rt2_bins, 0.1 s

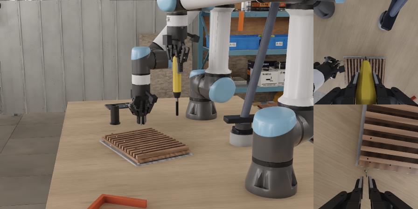R 374 -198 63, 0 1 -100, 87 50 0, 11. L 253 -40 303, -2 -1 -100, -37 93 0, 29. Camera 569 1569 539, -14 -96 -23, -99 15 0

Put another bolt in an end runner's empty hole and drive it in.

0 128 128 126 128 128 128 221 128 128 128 128 128 128 197
